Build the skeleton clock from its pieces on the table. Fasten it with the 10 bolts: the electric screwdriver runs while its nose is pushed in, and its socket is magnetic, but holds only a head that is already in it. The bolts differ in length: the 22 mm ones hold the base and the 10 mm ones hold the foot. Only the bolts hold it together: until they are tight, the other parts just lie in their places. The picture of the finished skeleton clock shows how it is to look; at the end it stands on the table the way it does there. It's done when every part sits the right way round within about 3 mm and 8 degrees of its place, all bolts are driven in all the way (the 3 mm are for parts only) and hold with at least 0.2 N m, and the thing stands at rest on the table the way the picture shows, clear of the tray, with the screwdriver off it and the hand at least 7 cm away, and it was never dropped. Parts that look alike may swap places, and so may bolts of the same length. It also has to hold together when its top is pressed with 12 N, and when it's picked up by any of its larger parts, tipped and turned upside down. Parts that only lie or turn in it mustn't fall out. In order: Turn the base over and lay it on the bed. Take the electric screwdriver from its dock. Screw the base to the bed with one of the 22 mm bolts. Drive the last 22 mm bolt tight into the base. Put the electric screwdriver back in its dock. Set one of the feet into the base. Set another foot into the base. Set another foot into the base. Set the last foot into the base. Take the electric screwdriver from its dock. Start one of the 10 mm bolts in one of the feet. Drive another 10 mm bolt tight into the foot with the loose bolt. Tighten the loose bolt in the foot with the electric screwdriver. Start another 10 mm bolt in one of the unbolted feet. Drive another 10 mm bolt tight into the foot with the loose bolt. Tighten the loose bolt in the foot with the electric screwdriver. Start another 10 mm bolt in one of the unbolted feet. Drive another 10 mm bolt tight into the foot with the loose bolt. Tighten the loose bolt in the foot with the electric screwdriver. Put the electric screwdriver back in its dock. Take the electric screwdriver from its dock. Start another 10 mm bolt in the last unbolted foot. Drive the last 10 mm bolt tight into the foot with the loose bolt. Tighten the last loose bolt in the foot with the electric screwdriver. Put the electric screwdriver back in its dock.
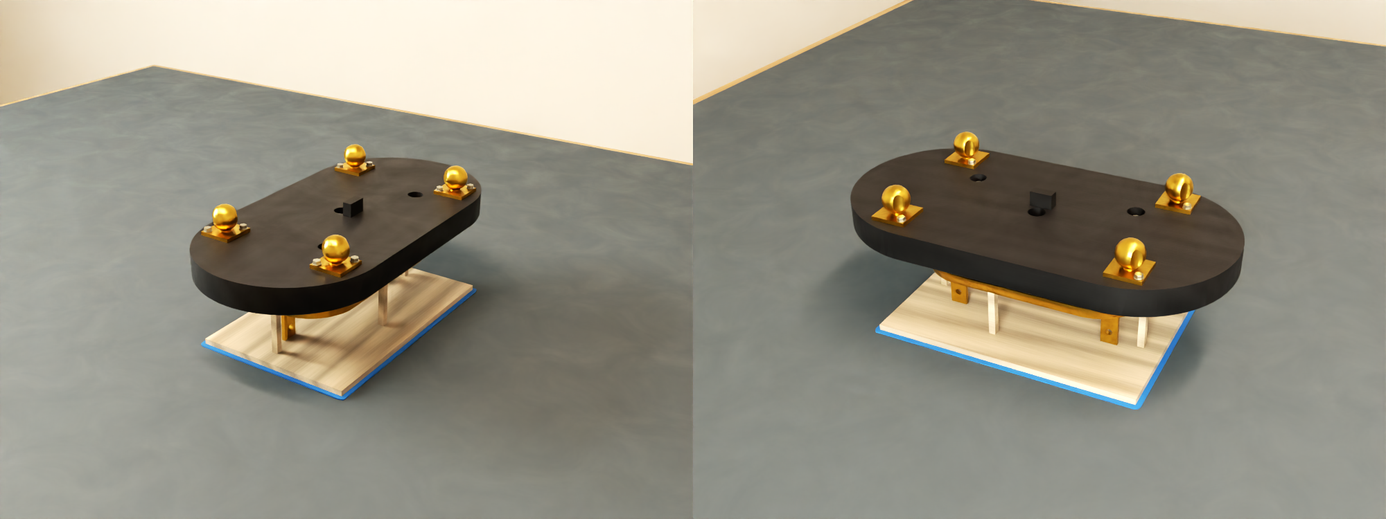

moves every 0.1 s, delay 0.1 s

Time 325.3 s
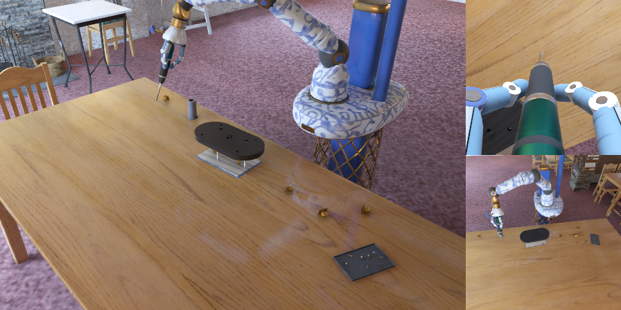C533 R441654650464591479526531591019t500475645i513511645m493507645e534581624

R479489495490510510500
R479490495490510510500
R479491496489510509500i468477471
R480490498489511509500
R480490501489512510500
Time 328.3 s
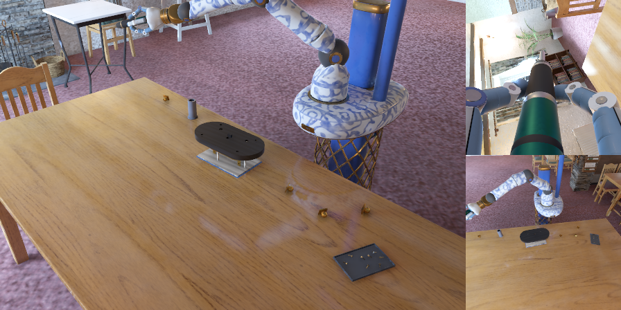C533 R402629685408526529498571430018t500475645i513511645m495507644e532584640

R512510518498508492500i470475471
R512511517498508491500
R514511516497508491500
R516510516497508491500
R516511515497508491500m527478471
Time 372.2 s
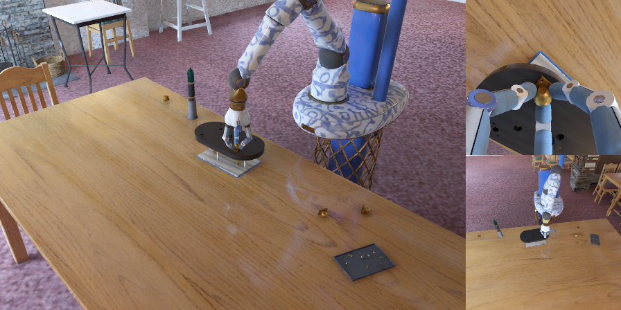C533 R503702581498600497412500548015t500483646i514508646m488507647e558574591

Rm509494495
hold
hold
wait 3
R500501501
R501502502501500501500
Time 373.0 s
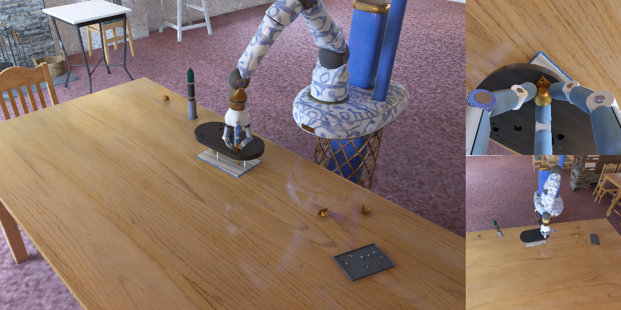C533 R503702581498600497412500548015t500483646i514508646m488506647e558574591

R501503502m509495495
R501504502501500502500
R501504502
R501503501
R500502501
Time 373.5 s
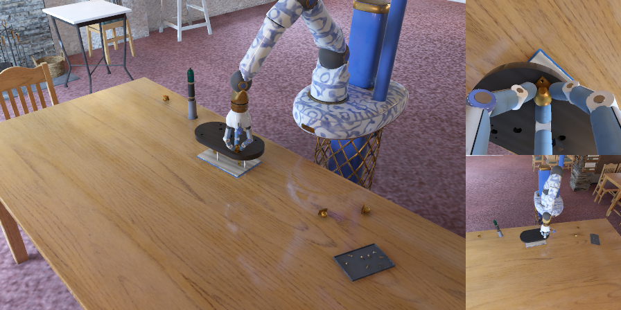C533 R504704582496600498412497548015t500483646i514508646m488506646e558575590

R500502500
R501502500
hold
R500501500
hold
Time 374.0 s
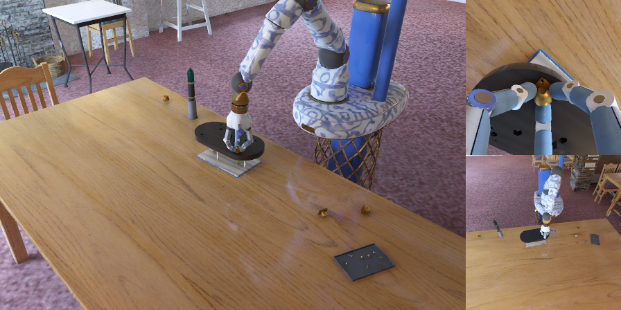C533 R504705582495600498412497548015t500483646i514508646m488507646e558576590

hold
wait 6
Ri490493494
hold
hold
hold
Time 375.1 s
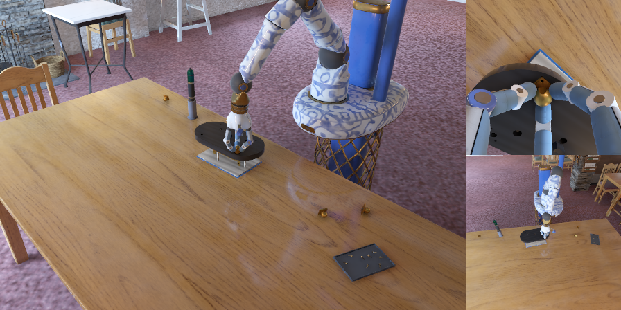C533 R504706582496600498412497548015t500483646i514508646m488507646e557576590

Ri491493495
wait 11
Rm509494495
hold
hold
hold
hold
Rt500504498i495496497m505497497
Rt500501500i499500500m501500500
Rt500499500i501500500m499500500
Rt500498500i501501500m499501500
Rt500498500i502501500m498501500
Rt500497500i503501500m498501500
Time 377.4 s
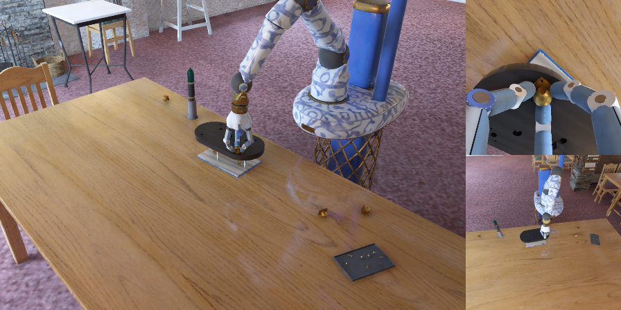C533 R504706582496600498412497548019t500481646i515509646m487508647e557576590

Rt500494500i506503500m491505499
Rt500496500
Rt500497500m494504500
hold
Ri501501500
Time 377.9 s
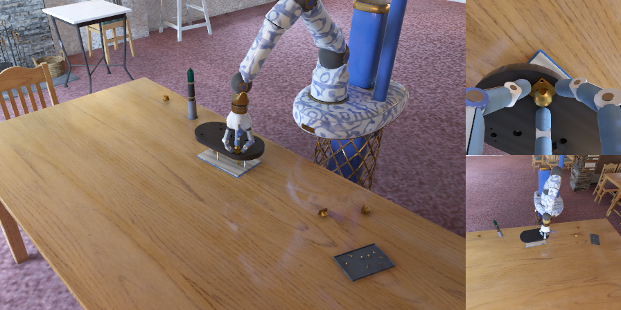C533 R504706582496600498412497548033t500475646i521512646m478513647e557576590

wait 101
R501498500
R502494499
R504489496t500499500i501500500
R508485492500499500500
R514485486t500498500i501501500m499500500
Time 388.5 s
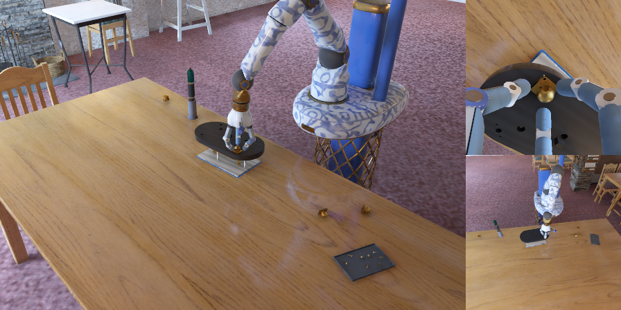C533 R505702581495600498412497547034t500475646i522512646m478513647e560574590

R520487480500498499500
R525494476t500498500i502501500m498501500
R529503473500498499500
R530509471500497499500t500498500i502501500m498502500
R530511470500497499500m498501500
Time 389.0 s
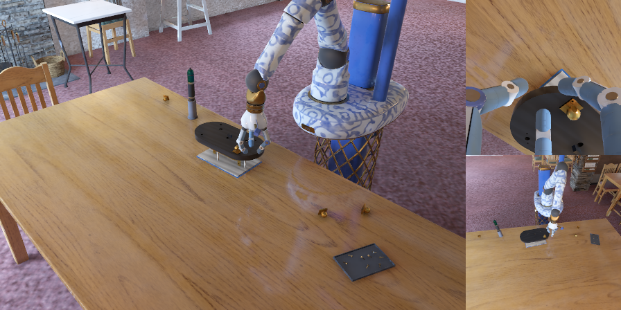C533 R518699568497600498410498544039t500473646i524513646m477513647e569571587

R531511469500497499500t500498500i502501500m498501500
R531511470
R531512470499498500500t500498500i502502500m498501500
R531512471499497499500i502501500
R531511472499497499500t500497500i502501500m498501500
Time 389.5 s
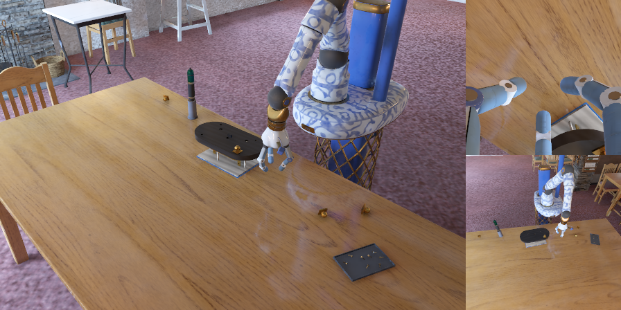C533 R535706550498600498408499540044t500470646i526515646m474515647e578575577

R531511473499497499500i502501500m498501500
R530511472m498501500
R531511471500498499500
R531511470500497499500
R530512471499497500500
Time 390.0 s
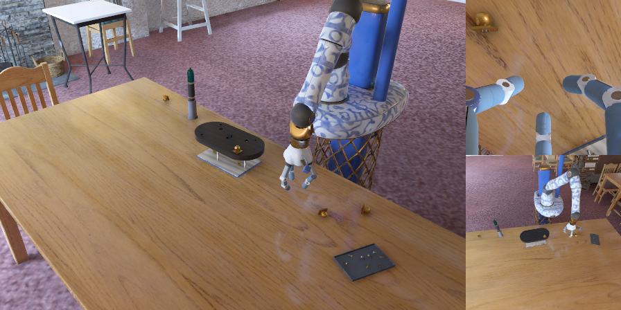C533 R552712534499600498406500535049t500467646i528516647m472516647e587582569

R531512471499497500500
R531511471499498499500
R529510474499498499500
R525509477499498499500
R519507482
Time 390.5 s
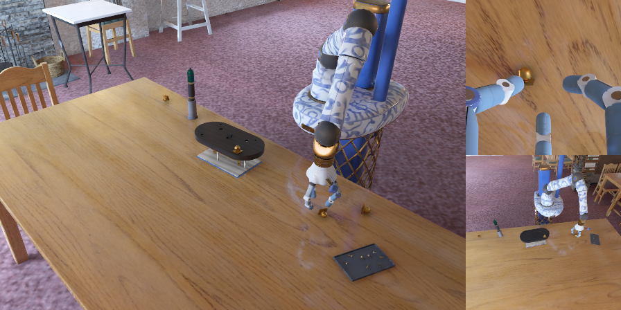C533 R569719518500600498405501531049t500467646i528516647m472516647e597591561

R511504489499499500500
R505501495
hold
hold
R500500500
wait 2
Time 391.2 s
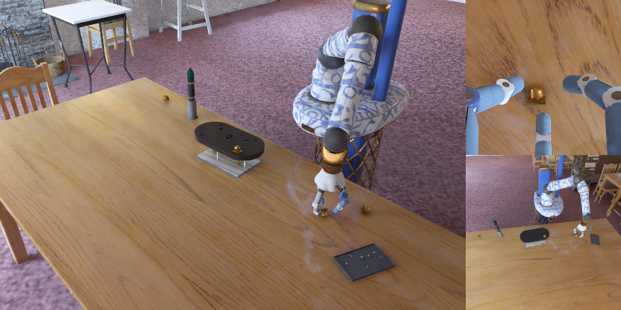C533 R573721513501600497405501530049t500467646i528516647m472516647e601594559

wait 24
Rt500501500i498499500m502499500
R502504500500499500500m503499499
R505509500t500505499i494496498m507496498
R506513500t500508498i490494496m511494496
R506515500500499500500t500509497i489494496m511494496
R504511501t500507498i491495497m508495497
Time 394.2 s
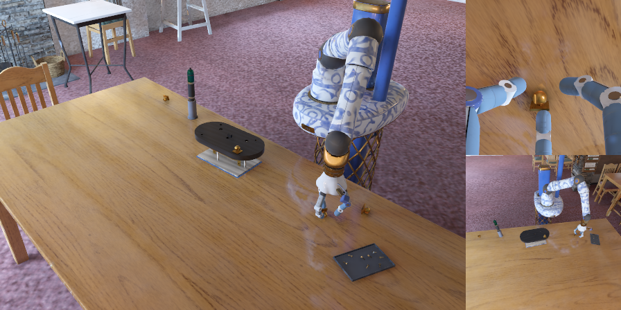C533 R575724513501600497404501529038t500472645i523513645m478513645e601597558

R502507502t500505499m505497499
R500502504t500504500i496498500m504498500
R498499506t500503500i497498500m503498500
R498497508t500495503i508505504m492505504
R498497510
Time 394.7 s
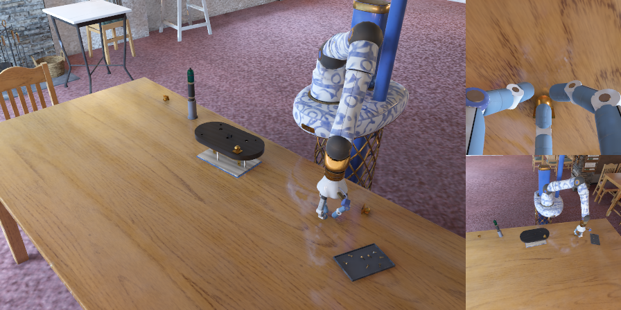C533 R576727515501600497404501528018t500480644i514508643m487508643e601598557

R497499511
R497501511m495503502
R497503510m495502502
R497504510
R497505510m497501501
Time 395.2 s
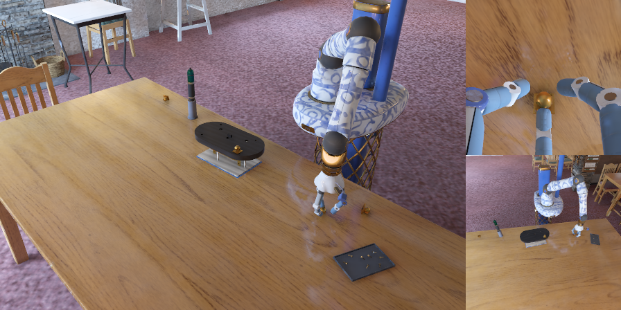C533 R575727520501600497404501528035t500475647i522513646m479513646e599595559

R498507509
R498507508500502500500
R498507507500506500500
R498504506500517500500m501499499
R498501505500529500500m502499499
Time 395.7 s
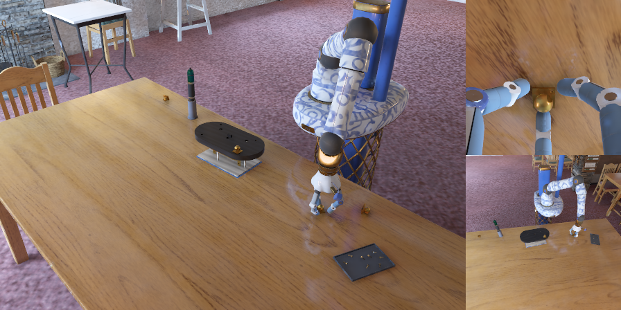C533 R573731525500600497405501532037t500475647i522513646m475514647e597596558

R499499504500535500500
R500499503500538500500
R499498503500532500500
R499498502500524500500
R499499501500514500500
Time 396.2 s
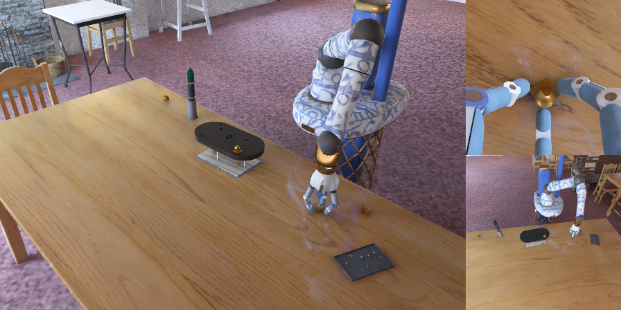C533 R574731531499600497442502581036t500474647i522513646m477513646e602596558

hold
hold
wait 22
Rt500502500i499499500m501499500
Rt500505500i497498500m504498500
hold
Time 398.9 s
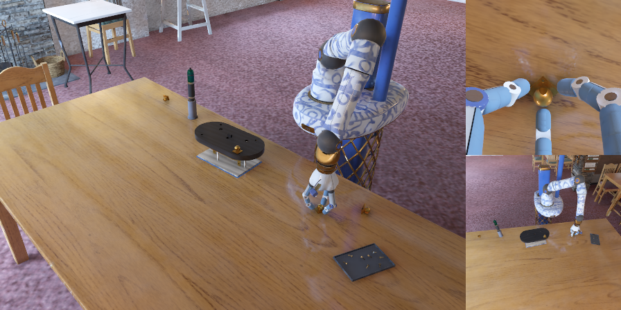C533 R575731531498600497452502588035t500475647i522513646m477513646e603597558

Rt500505500i497498500m504498500
Rt500505500i496498500m504498500
Rt500505500m504498500
Rt500505500i496498500m504498500
Rt500505500i496498500m504498500
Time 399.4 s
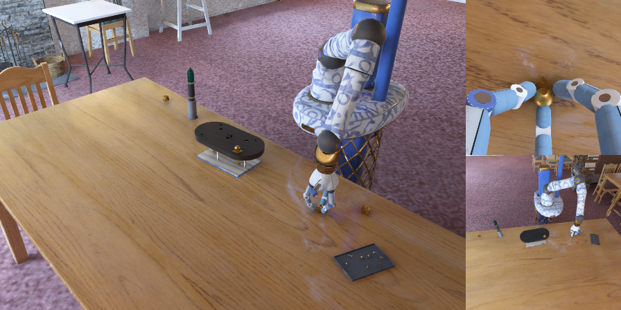C533 R575731531498600497452502588022t500483647i517510646m483510646e603597558

Rt500505500i496498500m504498500
Rt500501500i500499500m500499500
Rt500504498i496497498m504497498
Rt500507496i492495495m509495495
Rt500509495i489494494m511494494
